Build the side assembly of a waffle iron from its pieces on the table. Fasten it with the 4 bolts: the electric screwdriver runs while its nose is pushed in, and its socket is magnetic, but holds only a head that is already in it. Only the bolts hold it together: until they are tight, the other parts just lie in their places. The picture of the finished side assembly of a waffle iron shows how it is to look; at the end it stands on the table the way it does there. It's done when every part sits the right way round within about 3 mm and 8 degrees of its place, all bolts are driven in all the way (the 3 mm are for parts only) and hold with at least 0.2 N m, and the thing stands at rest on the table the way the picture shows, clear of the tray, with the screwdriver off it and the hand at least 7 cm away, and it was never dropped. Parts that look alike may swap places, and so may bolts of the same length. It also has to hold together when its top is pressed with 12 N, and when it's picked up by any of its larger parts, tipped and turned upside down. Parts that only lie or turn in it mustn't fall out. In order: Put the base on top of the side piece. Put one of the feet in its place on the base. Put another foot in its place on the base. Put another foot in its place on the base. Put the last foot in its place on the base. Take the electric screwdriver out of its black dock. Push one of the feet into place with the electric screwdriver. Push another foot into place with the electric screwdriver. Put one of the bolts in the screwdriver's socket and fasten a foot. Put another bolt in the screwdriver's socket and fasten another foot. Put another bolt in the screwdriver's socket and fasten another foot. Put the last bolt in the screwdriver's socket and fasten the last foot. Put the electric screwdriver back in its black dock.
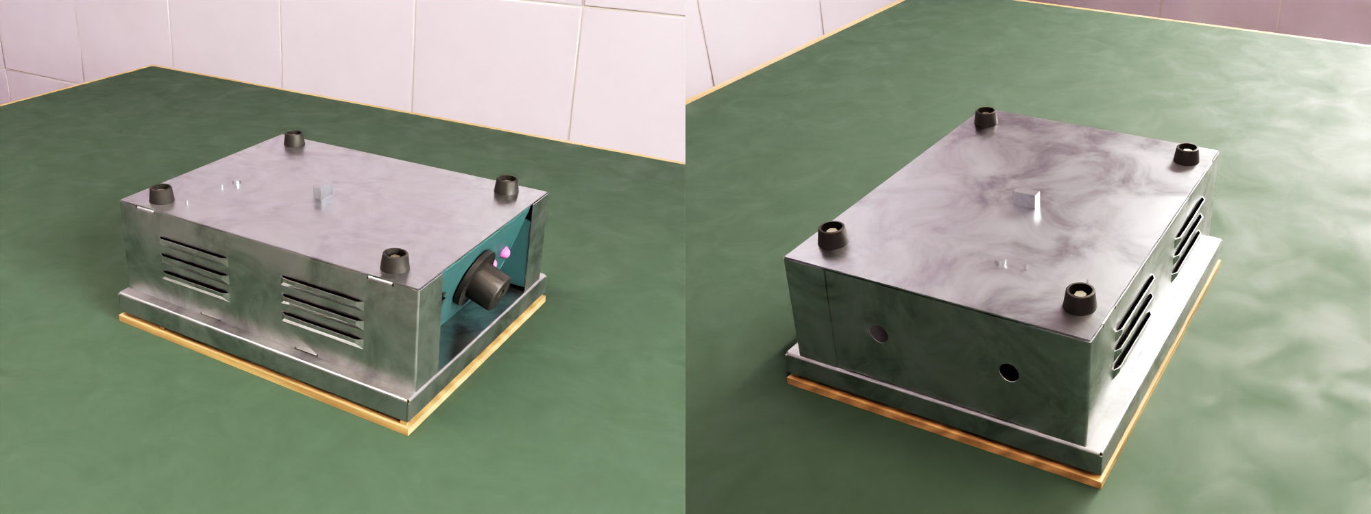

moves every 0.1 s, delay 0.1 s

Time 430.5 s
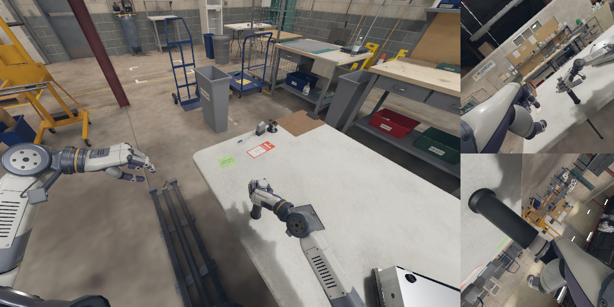C544 R526637353498510600401514497015t515523624i515564625m506543578r490539574l478537572e579634231 L438593328547587518420550468016t514475624i516432626m507457574r490460566l478461559e381610248

Rt500505500i501495500
Rt500505500i501495500
Rt500505500i500495500
Rt500505500i500495500
Rt500505500i501495500
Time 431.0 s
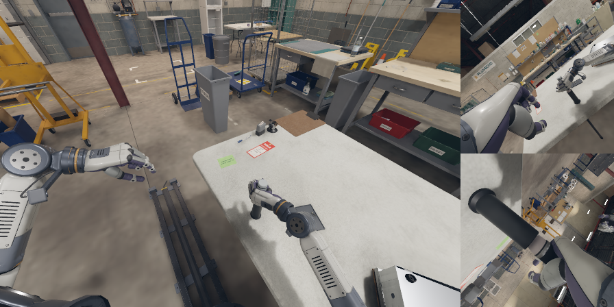C544 R526637353498510600401514497004t515531624i516556626m506543578r490539574l478537572e579634231 L438593328547587518420550468016t514475624i516432626m507457574r490460566l478461559e381610248

Rt500505500i501495500
Rt500505500i500499500
Rt500501500i500498499
Rt501512496i503484494
Rt502523490i505473487
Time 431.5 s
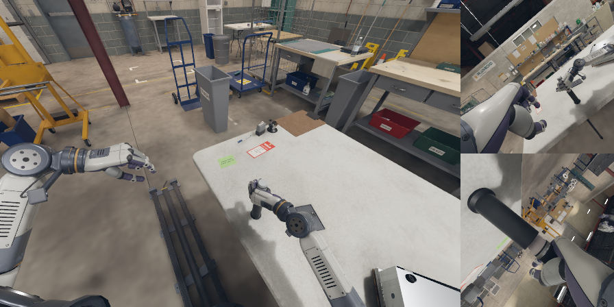C544 R526637353499510600401514497000t515536625i517553626m506543578r490539574l478537572e579634231 L438593328547587518420550467016t514475624i516432626m507457574r490460566l478461559e382610248

Rt504530485i506468481
Rm500500496
Rt506529486i506469481
hold
hold
Rt508528486
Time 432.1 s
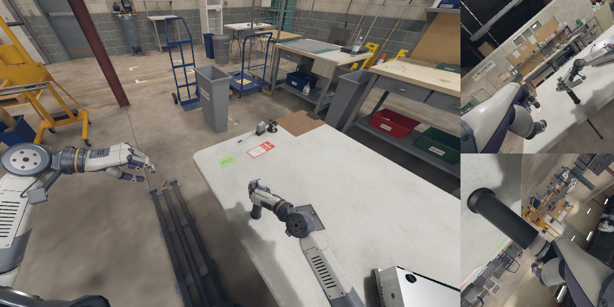C544 R526637353499510600401514497000t514542622i517549625m506543577r490539574l478537572e579634231 L438593328547587518420550467016t514475624i516432626m507457574r490460566l478461559e382610248

hold
hold
hold
hold
Rt509527486
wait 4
R501493498
R501484498e494502500
R501469498t509528486
R500458499e487503506
R499452500
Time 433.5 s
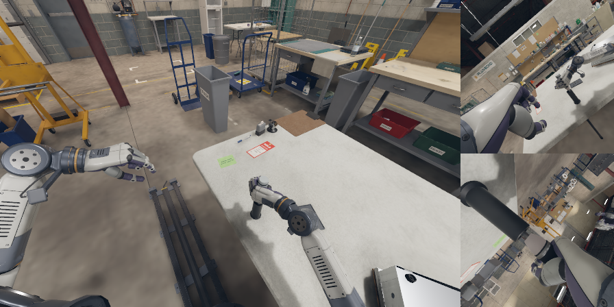C544 R526627353498509600401514497000t514541623i517549625m506543577r490539574l478537572e576635232 L437593328547587518420550468016t514475624i516432626m507457574r490460566l478461559e381610249

R499452501
R499455501500500500500t509528486e501498519
R499460501
R499468500
R499475500t510528486
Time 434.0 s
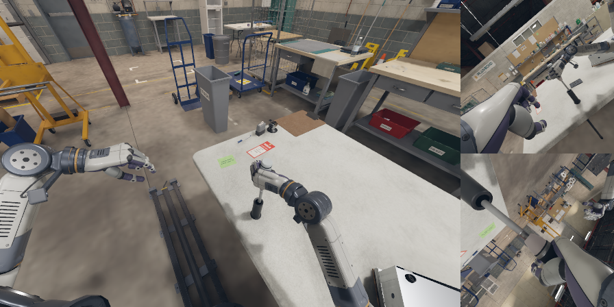C544 R526607353498509600401514497000t514541623i517549625m506543577r490539574l478537572e575635240 L437593328547587518420550468016t514475624i516432626m507457574r490460566l478461559e381610248

R499484500
hold
hold
hold
hold
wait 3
